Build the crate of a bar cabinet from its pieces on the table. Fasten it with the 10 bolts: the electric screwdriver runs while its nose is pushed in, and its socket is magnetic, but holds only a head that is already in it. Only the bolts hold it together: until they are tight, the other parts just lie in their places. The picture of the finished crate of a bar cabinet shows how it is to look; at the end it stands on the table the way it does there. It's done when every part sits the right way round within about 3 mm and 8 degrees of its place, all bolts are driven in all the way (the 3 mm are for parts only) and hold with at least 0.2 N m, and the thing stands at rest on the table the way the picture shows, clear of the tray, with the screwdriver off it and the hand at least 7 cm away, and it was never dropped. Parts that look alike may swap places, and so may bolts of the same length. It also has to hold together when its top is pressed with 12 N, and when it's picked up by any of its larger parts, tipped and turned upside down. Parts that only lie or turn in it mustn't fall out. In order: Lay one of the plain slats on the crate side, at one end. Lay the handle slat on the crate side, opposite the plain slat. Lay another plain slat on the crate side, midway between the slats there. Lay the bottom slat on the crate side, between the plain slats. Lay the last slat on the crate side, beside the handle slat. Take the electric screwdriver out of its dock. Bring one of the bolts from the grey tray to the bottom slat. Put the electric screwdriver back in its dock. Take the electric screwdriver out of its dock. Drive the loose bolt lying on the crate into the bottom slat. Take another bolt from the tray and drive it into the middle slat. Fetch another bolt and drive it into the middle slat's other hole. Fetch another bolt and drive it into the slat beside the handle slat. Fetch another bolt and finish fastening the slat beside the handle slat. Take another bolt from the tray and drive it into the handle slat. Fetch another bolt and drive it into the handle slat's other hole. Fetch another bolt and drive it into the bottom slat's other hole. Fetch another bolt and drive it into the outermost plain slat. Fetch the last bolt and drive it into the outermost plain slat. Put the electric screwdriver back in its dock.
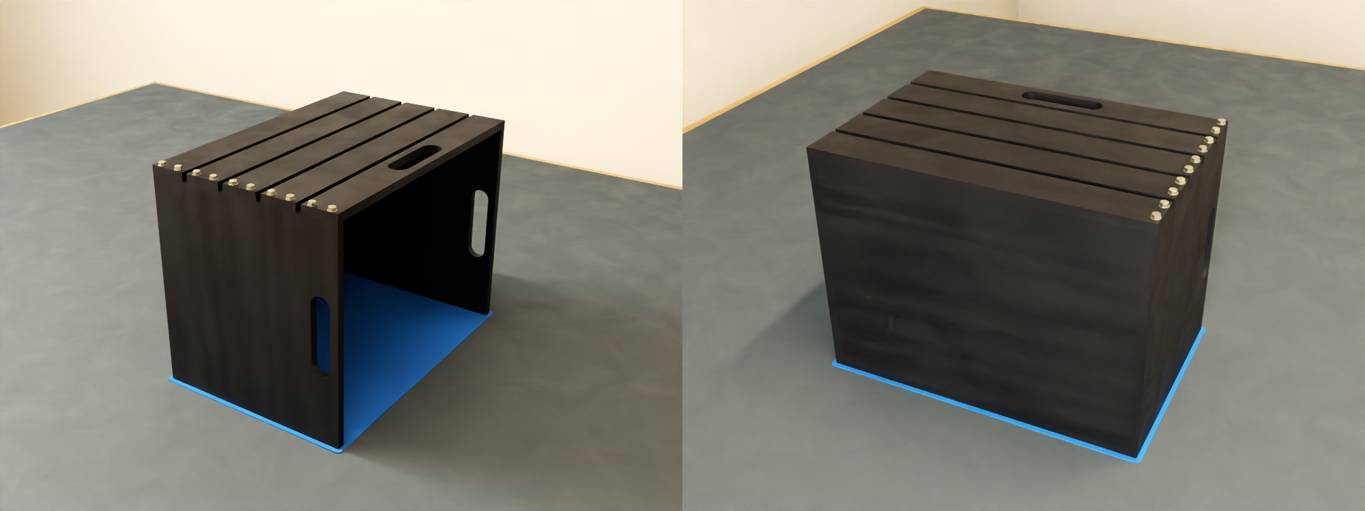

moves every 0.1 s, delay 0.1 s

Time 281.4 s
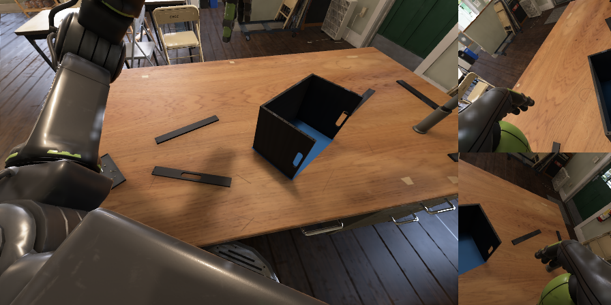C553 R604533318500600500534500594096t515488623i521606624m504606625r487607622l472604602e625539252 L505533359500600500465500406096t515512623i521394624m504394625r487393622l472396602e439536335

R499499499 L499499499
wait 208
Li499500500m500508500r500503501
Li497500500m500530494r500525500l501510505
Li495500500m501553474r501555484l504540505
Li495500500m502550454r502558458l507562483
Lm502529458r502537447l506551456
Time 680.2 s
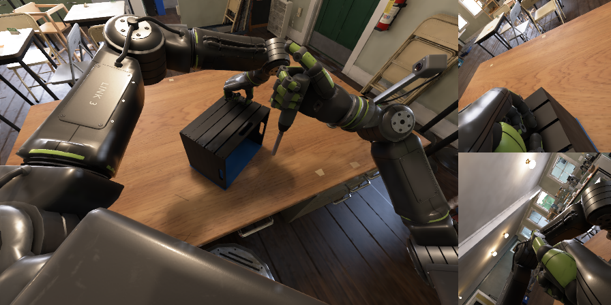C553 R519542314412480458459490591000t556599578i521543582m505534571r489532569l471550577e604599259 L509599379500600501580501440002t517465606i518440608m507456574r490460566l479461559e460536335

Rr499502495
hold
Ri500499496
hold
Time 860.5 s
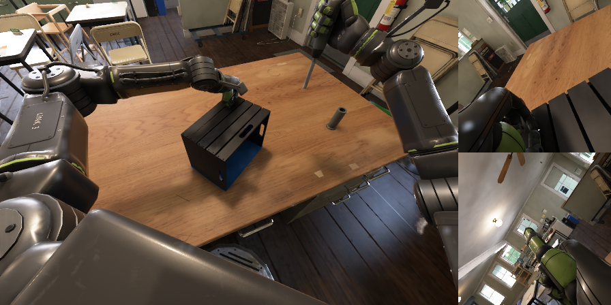C554 R545531375402480507510490599000t567594580i522540573m505535563r489532561l472543572e600575279 L504602384508598515452517414000t517461606i519448608m507456571r491460564l479461557e415554328

Lm500500497l500499498
Lr500499498
hold
Ll500500499
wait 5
Li501503499
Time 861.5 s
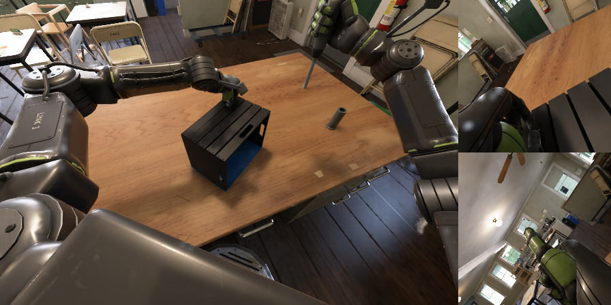C554 R545531375402480507510490599000t567594580i522540573m505535563r489532561l472543572e600575279 L504602384508598515452517414000t517461606i519448608m507456568r490459560l478460554e416554328

Lt501498499
L500499499
L500497499m500500499
L500492500
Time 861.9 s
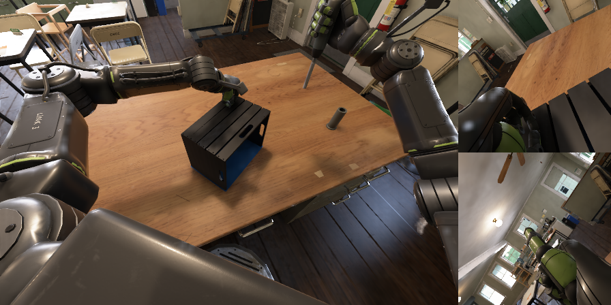C554 R545531375402480507510490599000t567594580i522540573m505535563r489532561l472543572e600575279 L504602384508598515452517414000t517461606i520448608m507456568r490459560l478460554e415554328

L500487499i500502499
Ri500500497m500501497r500500497 L500486499
Rm500501497 L500488498
Ri500500497m500501497 L500492498
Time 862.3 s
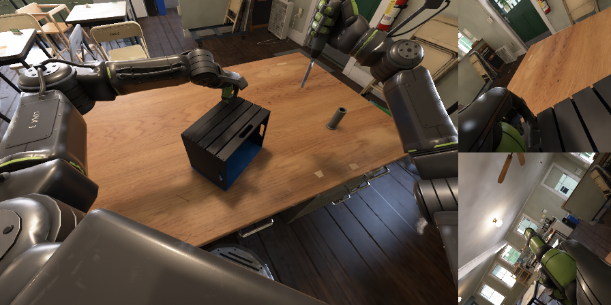C554 R545531375402480507510490599000t567594580i522539571m505534559r489532559l472543571e600575279 L503597384508598515452517414000t518461606i520449608m507456567r490459560l479460554e415552328

Ri500500497m500501497r500501497
hold
Ri500500497 L501498499
hold
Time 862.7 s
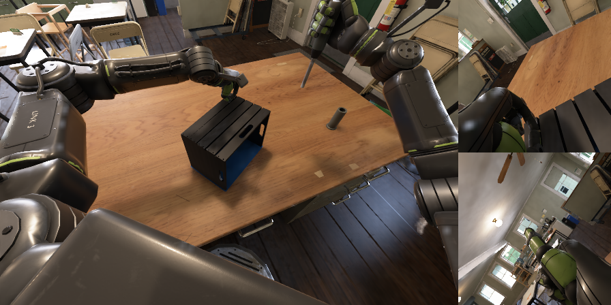C554 R545531375402480507510490599000t567594580i522539570m505534558r489532558l472543571e600575279 L503596384508598515452517414000t518461606i520449608m507456567r490459560l479460554e415552328

Ri500500497r500501497l500499499
hold
Ri500500497
Rl500500498 L501499498499499500500
Ri500500497 L502498497497496500500
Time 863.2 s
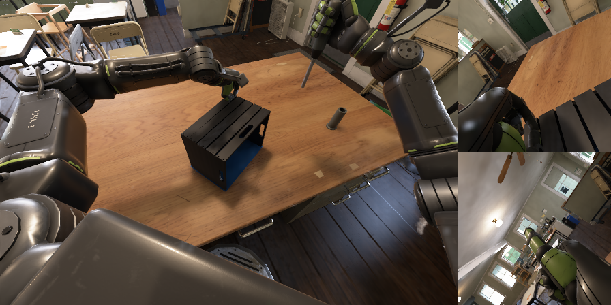C554 R545531375402480507510490599000t567594580i522538569m505534558r489532557l472542570e600575279 L504596384508598515452517414000t518461606i520449608m507456567r490459560l479460554e415552328

L505496497495492499500
L508494496491487499500
Ri500500497 L510494495488483500500e523491510
L510494494488481500500
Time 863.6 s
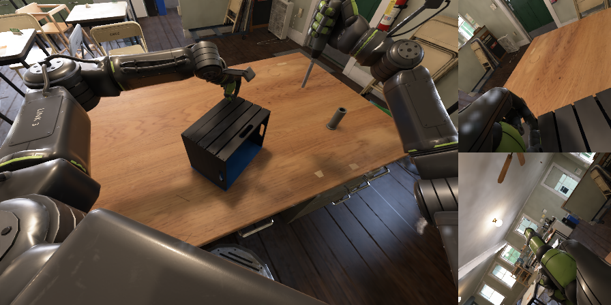C554 R545531375402480507510490599000t567594580i522538569m505534558r489532557l472542570e600575279 L506595383508599508463510408000t518461606i520449608m507456567r490459560l479460554e419551330

L509497495489479500500
L507502494489479501500
L506501495491478502500
L504501496493478503500e527495506
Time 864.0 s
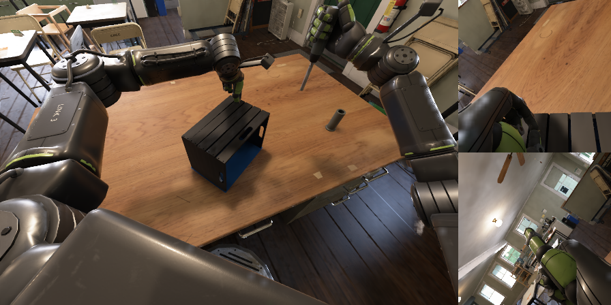C554 R545533375402480507510490599000t567594580i522538569m505534558r489532557l472542570e600577278 L509597380508599493492493401000t518461606i520449608m507456567r490459560l479460554e430551334

L503501497495477504500
L502499497498477504500
L501499497499477504500
L500499498500477504500
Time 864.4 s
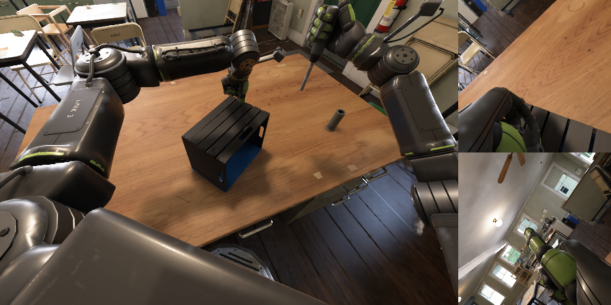C554 R545533375402480507510490599000t567594580i522538569m505534558r489532557l472542570e600577278 L510598379507599487526486404000t518461606i520449608m507456567r490459560l479460554e440549336

L500500498502477505500e526497501
L499502499504477505500
L499502499505477504500
L498503499506478504500e523496499
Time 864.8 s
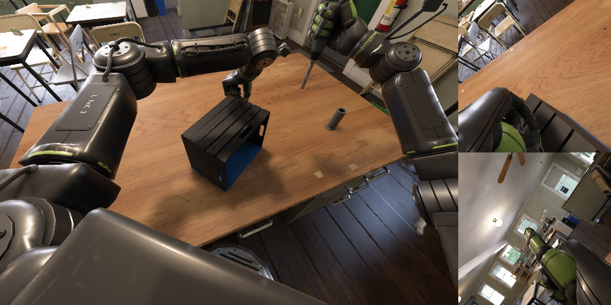C554 R545532375402480507509490599000t567594580i522538569m505534558r489532557l472542570e600576278 L510597379504600492558491419000t518461606i520449608m507456567r490459560l479460554e450546336

L498505498505482504500e521492498
L498502499504487503500
L499499499502492502500e511496499
hold
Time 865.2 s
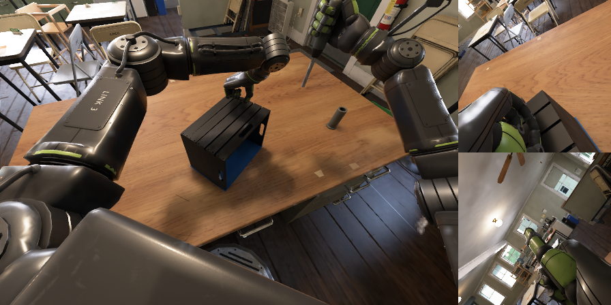C554 R545530375402480507510490599000t567594580i522538569m505534558r489532557l472542570e600575279 L509597379501600500578499437000t518461606i520449608m507456567r490459560l479460554e457543336

hold
hold
hold
hold
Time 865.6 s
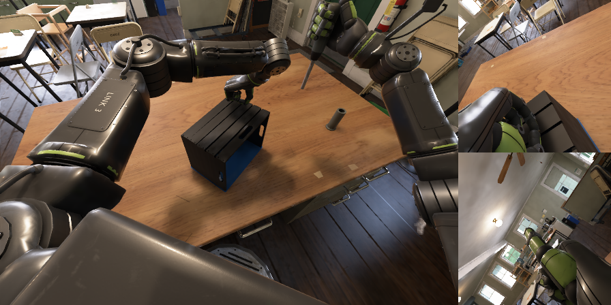C554 R545532375402480507510490599000t567594580i522538569m505534558r489532557l472542570e600576278 L509599379500600500579500439000t518461606i520449608m507456567r490459560l479460554e459544336

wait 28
L500501499
L500503499e503499500
L500505498
L500506498e503497499
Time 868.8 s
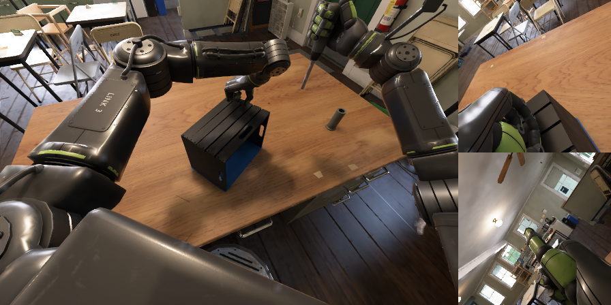C554 R545533375402480508510490599000t567594580i522538569m505534558r489532557l472542570e600576278 L510601379499600500579500439000t518461606i520449608m507456567r490459560l479460554e459545336

L500507498
L499502499
Lt500499500i500501500
Lt500501500i500499500
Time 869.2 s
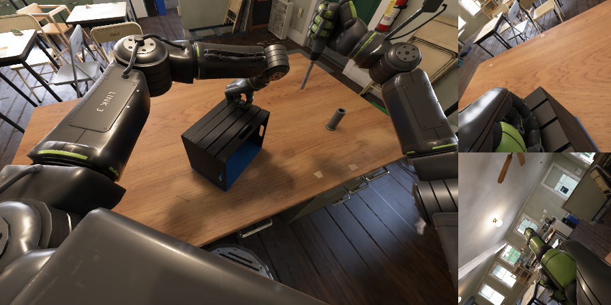C554 R545532375402480507510490599000t567594580i522538569m505534558r489532557l472542570e600576278 L510603379499600500579500439000t518461606i520449608m507456567r490459560l479460554e459544336

Ri500500497 Lt500503500i500497500
Rt489506501i500501492r499504493 Lt500505500i499492500m500500502r500500501l500500501
Lt500503501m500500504r500501503l501501503
Rt491505499 Lt500502501i499495500m499500505r500501504l501501504
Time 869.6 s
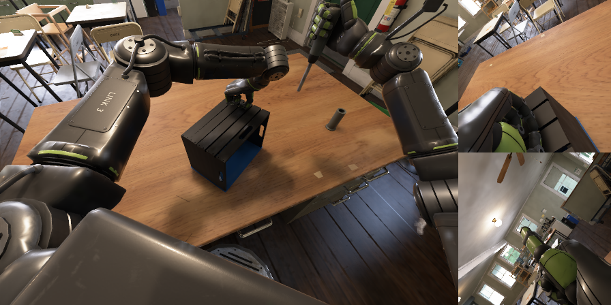C554 R546532375402480508510491599000t573590579i522536573m506529562r489527561l471544574e600576278 L510603379500600500579500439000t518462606i519447608m507456567r490459560l478460554e459544336

Rt494503499i500500497r500502496 Lm499500504r500501504l500501504
Rt497502499i500500497 Lm500500503r500500502l500500502
Rt500501500i500500497 Lm500500502r500500502l500500501
Rt503498501i500500497r500502496 Ll500500501
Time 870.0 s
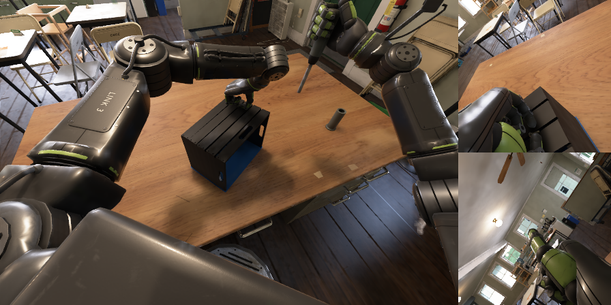C554 R545532375402480507510490599000t561597579i522536566m505532558r489529555l472542570e600576278 L510603379500600500579500439002t518465607i518440608m506456573r490460565l479461559e459544336

Ri500500497
Ri500500497
Ri500500497 L499497499
Ri500500497 L499494498
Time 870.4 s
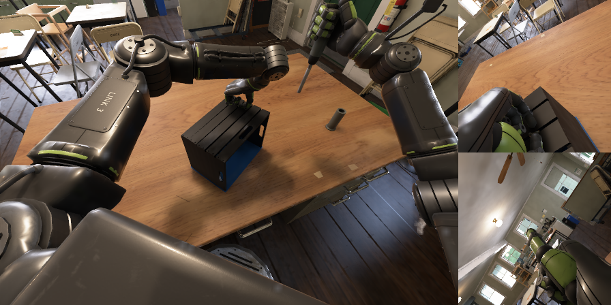C554 R545532375402480507510490599000t564595580i522536565m505532557r489529555l472542570e600576278 L510603379500600500579500439002t518465607i518440608m506456574r490460566l479461560e459544336

R494499499 L498488498499499498500
R487500499i500500497r499503496 L496484497497497496500
R476503499501500499500 L492484496492494492500e490490499
R466505500502500499500 L488487494486491487500e483489499
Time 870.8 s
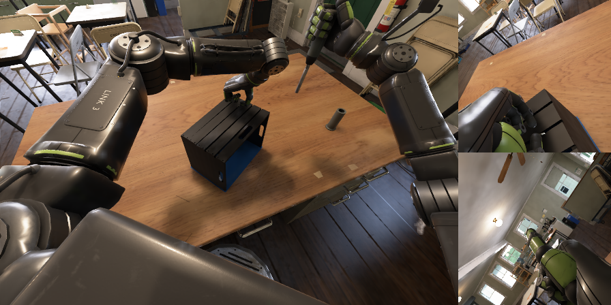C554 R543532375402480507509490599000t564595580i522535564m505532557r489529554l472542570e599576279 L509599379502600498581497441002t518465607i518440608m506456574r490460566l479461560e457542336

R457507501503499499500 L484489493482488483500
R454507501503499500500 L482490492480486480500
R454509500502500500500 L481492492479485480500
R455508498503500499500 L482492492480486480500
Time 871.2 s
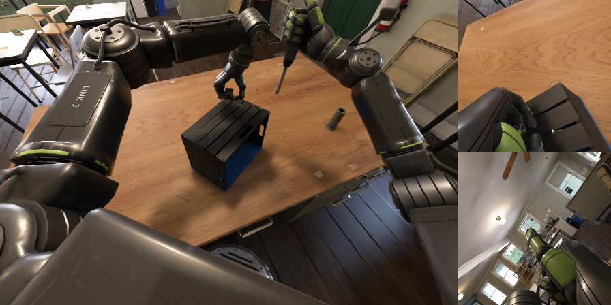C554 R526535376402480505508487599000t564595580i522535564m505532557r489529554l472542569e592580283 L504594375528593477585465460002t518465607i518440608m506456574r490460566l479461560e447540336

R457508498503500499500 L484492491480486481500
R461509500502500499500e475505508 L485493491481487482500e476511497
R467509501502500499500 L488494492484489485500
R474509501 L492495494489493489500
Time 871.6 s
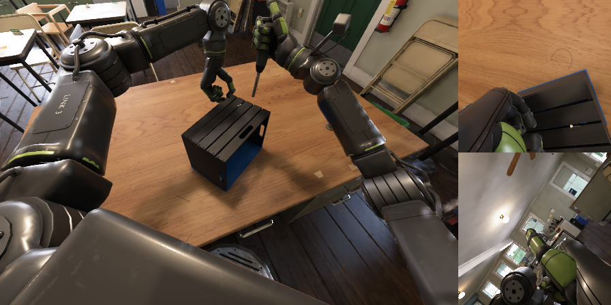C554 R508540376402480505508483598000t564595580i522535564m505532557r489529554l472542569e582583286 L498590372558572461575435492002t518465607i518440608m506456574r490460566l479461560e435545335

R479510500501500500500 L496497496494496494500
R482509498e485505503
R487506498501500499500e490501503 L501498498
R491504498501500499500e494499502
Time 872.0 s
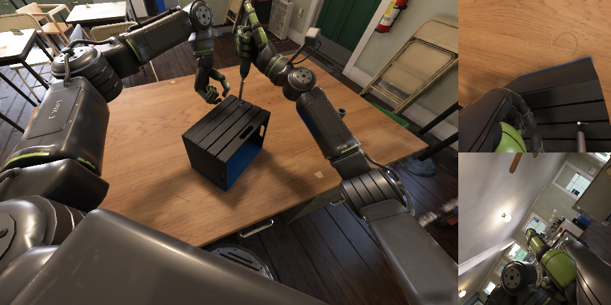C554 R498545377402480504508481598000t564595580i522535564m505532557r489529554l472542569e574586287 L497589370568560459568427505002t518465607i518440608m506456574r490460566l479461560e431548334

R495502498
hold
hold
hold
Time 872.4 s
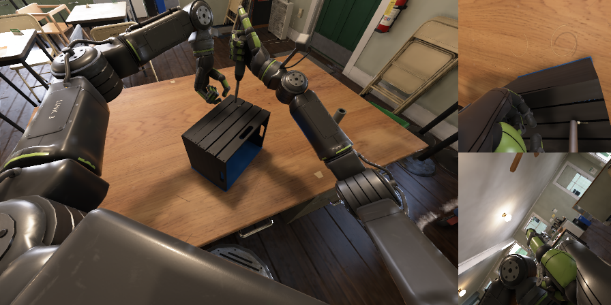C554 R495547377402480504508481598000t564595580i522535564m505532557r489529554l472542569e572587287 L497589370568561459568427505002t518465607i518440608m506456574r490460566l479461560e431548334

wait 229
R501498498
R503498499500500499500
R504498499500500497500
R506499499499500496500
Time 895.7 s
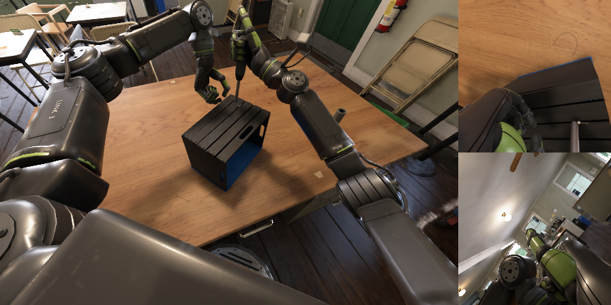C554 R496547377402481504508481598000t564595580i522535564m505532557r489529554l472542569e573587288 L497589370568561459568427504002t518465607i518440608m506456574r490460566l479461560e431548334

R508500500498500495500
R508501500499500495500
R505502499499500495500
R503504499e504496501
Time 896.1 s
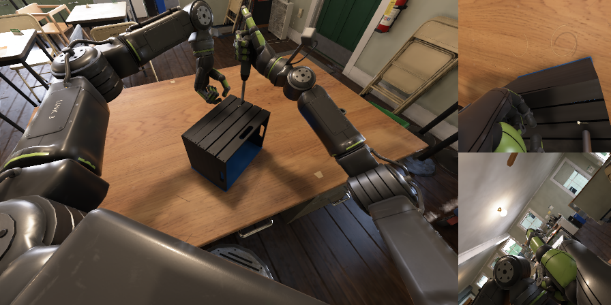C554 R498548378401487504506482598000t564595580i522535564m505532557r489529554l472542569e577583288 L497589370568561459568427504002t518465607i518440608m506456574r490460566l479461560e431548334

R501504499
R501504498
hold
R501499498
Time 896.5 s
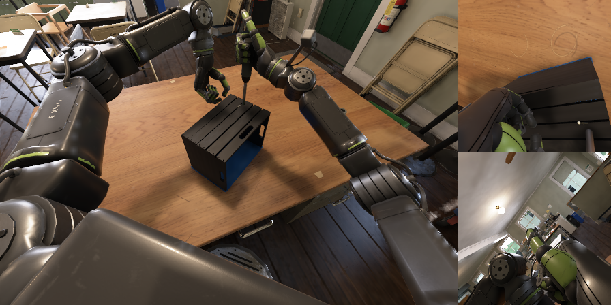C554 R499550378401489504506483598000t564595580i522535564m505532557r489529554l472542569e578583288 L496589370568561459568427504002t518465607i518440608m506456574r490460566l479461560e431548334

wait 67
R500499498
R500501498
R500502498
R501501498
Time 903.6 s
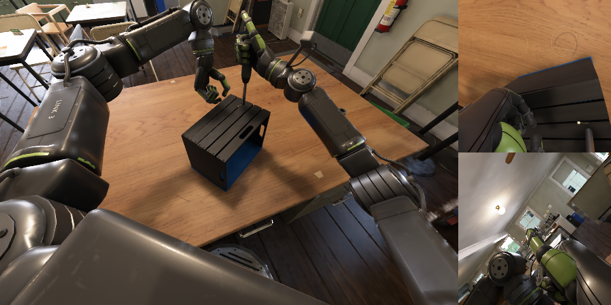C554 R499550378401489504506483598000t564595580i522535564m505532557r489529554l472542569e578583288 L496589370568561459568427504002t518465607i518440608m506456574r490460566l479461560e431548334

R500500498
hold
R500499499
R501499499
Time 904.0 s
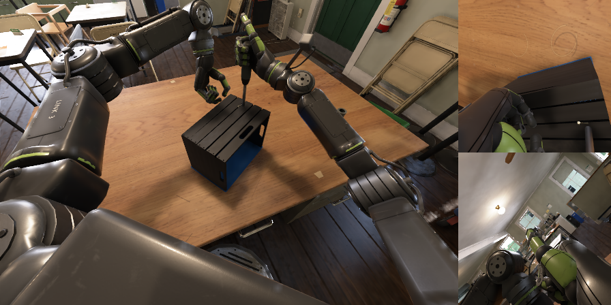C554 R498551378401489504506483598000t564595580i522535564m505532557r489529554l472542569e577584287 L496589370568561459568427504002t518465607i518440608m506456574r490460566l479461560e431548334

R501500498
hold
R501499498
R501499498
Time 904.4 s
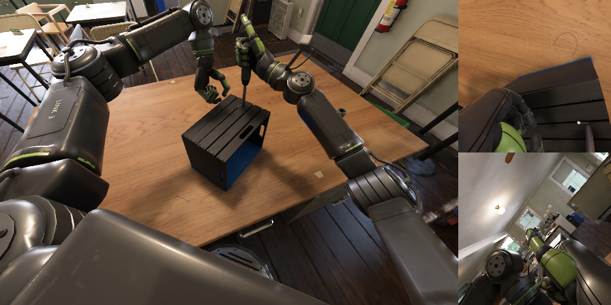C554 R498552378401489504506483598000t564595580i522535564m505532557r489529554l472542569e577584287 L496589370568561459568427504002t518465607i518440608m506456574r490460566l479461560e431548334

R500500498
R500500498
R501498498
hold
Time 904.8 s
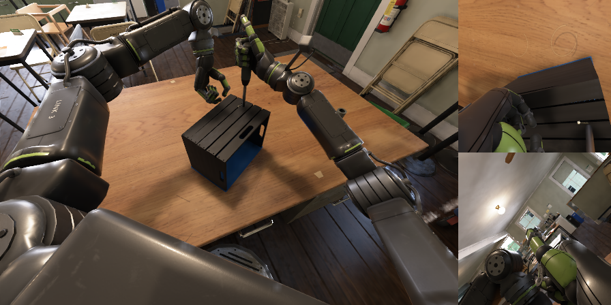C554 R498552378401489504506483598000t564595580i522535564m505532557r489529554l472542569e577585287 L496589370568561459568427504002t518465607i518440608m506456574r490460566l479461560e431548334

hold
hold
R500498498
hold
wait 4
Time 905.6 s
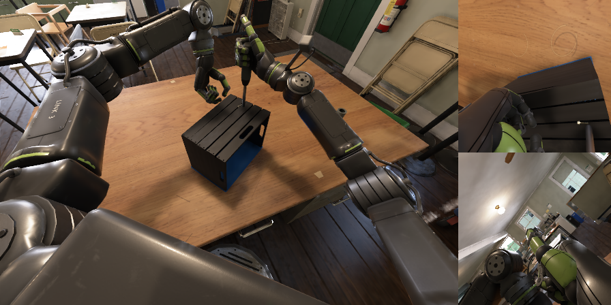C554 R498552378401489504506483598000t564595580i522535564m505532557r489529554l472542569e577585287 L496589370568561459568427504002t518465607i518440608m506456574r490460566l479461560e431548334

hold
hold
hold
hold
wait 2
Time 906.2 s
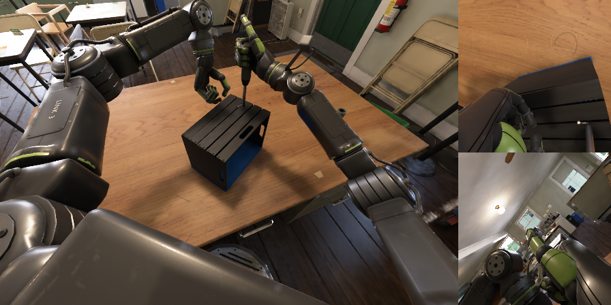C554 R498552378401489504506483598000t564595580i522535564m505532557r489529554l472542569e577585287 L496589370568561459568427504002t518465607i518440608m506456574r490460566l479461560e431548334

hold
hold
hold
hold
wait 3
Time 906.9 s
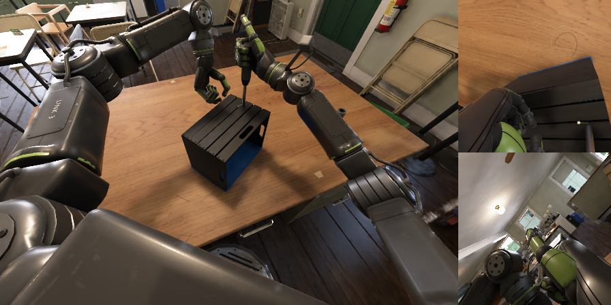C554 R498552378401489504506483598000t564595580i522535564m505532557r489529554l472542569e577585287 L496589370568561459568427504002t518465607i518440608m506456574r490460566l479461560e431548334

hold
hold
hold
hold
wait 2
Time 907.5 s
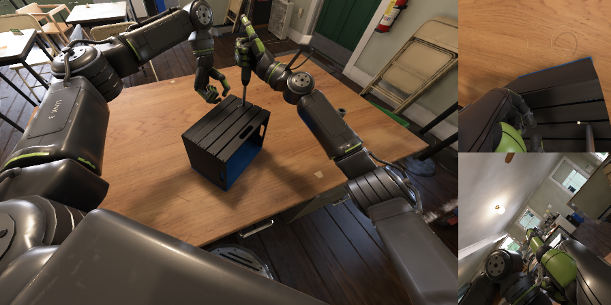C554 R498552378401489504506483598000t564595580i522535564m505532557r489529554l472542569e577585287 L496589370568561459568427504002t518465607i518440608m506456574r490460566l479461560e431548334

hold
hold
hold
hold
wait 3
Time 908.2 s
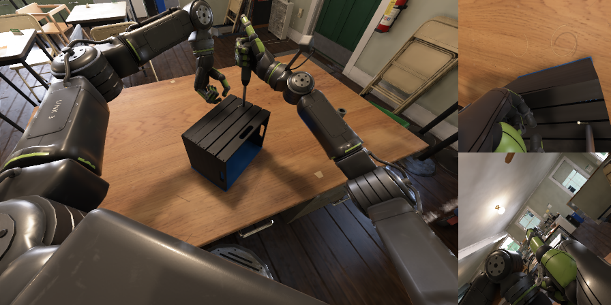C554 R498552378401489504506483598000t564595580i522535564m505532557r489529554l472542569e577585287 L496589370568561459568427504002t518465607i518440608m506456574r490460566l479461560e431548334

hold
hold
hold
hold
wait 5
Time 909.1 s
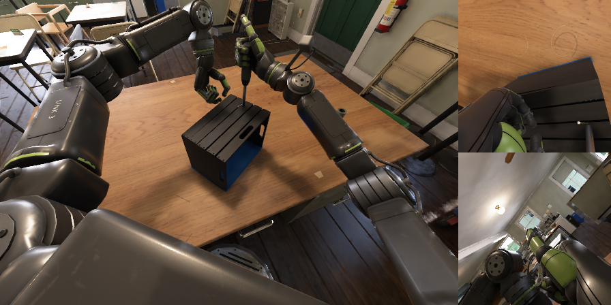C554 R498552378401489504506483598000t564595580i522535564m505532557r489529554l472542569e577585287 L496589370568561459568427504002t518465607i518440608m506456574r490460566l479461560e431548334

hold
hold
hold
hold
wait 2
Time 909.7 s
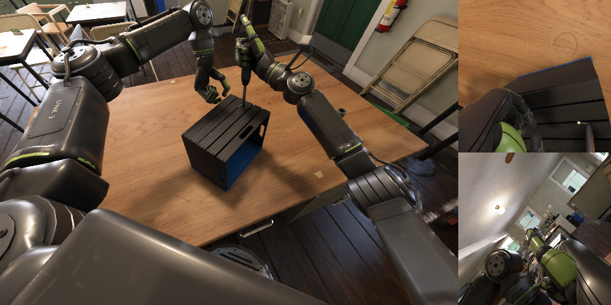C554 R498552378401489504506483598000t564595580i522535564m505532557r489529554l472542569e577585287 L496589370568561459568427504002t518465607i518440608m506456574r490460566l479461560e431548334

hold
hold
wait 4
R500497498
R500497499
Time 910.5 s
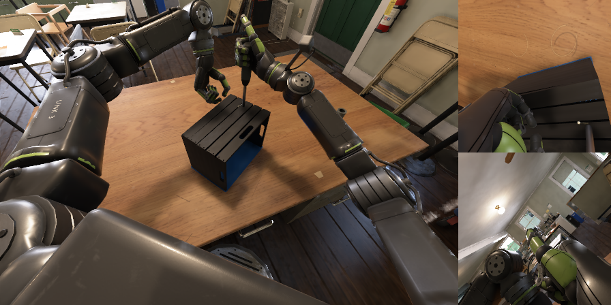C554 R498552378401489504506483598000t564595580i522535564m505532557r489529554l472542569e577585287 L496589370568561459568427504002t518465607i518440608m506456574r490460566l479461560e431548334

hold
R500498499
R499498499
R499498499
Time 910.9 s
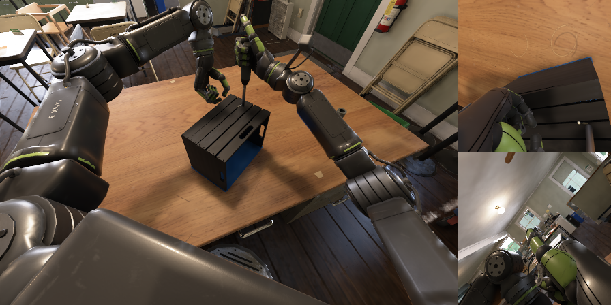C554 R498552379401489504506483598000t564595580i522535564m505532557r489529554l472542569e577584287 L496589370568561459568427504002t518465607i518440608m506456574r490460566l479461560e431548334

R499498499
hold
hold
hold
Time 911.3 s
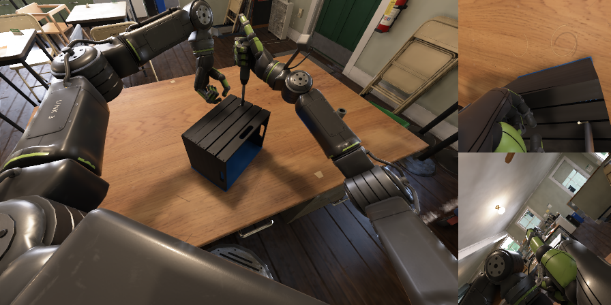C554 R498552379401489504506483598000t564595580i522535564m505532557r489529554l472542569e576584288 L496589370568561459568427504002t518465607i518440608m506456574r490460566l479461560e431548334

hold
R501496498
R501493499
R500492499
R500493498
hold
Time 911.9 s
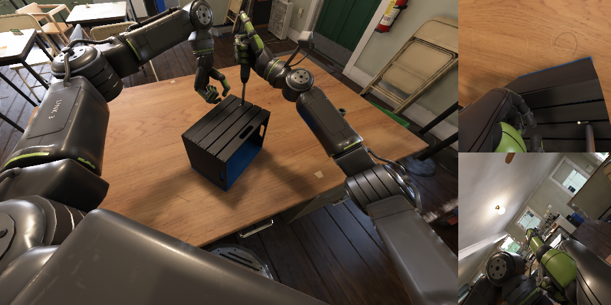C554 R498550379401489504506483598000t564595580i522535564m505532557r489529554l472542569e576583288 L496589370568561459568427504002t518465607i518440608m506456574r490460566l479461560e431548334

hold
hold
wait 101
R500498499
R499499500
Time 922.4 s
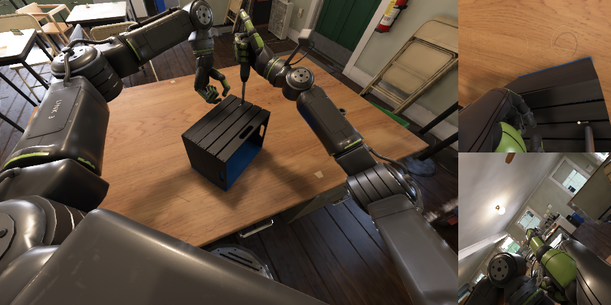C554 R498550379401489504506483598000t564595580i522535564m505532557r489529554l472542569e576583288 L496589370568561459568427504002t518465607i518440608m506456574r490460566l479461560e431548334

R498500501
R498501501
R498500500
R499500498
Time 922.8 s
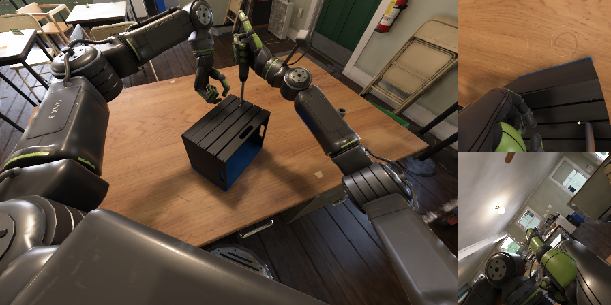C554 R497551380401489504506483598000t564595580i522535564m505532557r489529554l472542569e575583289 L496589370568561459568427504002t518465607i518440608m506456574r490460566l479461560e431548334

R500500498
R501500498
R501500498
R501501497
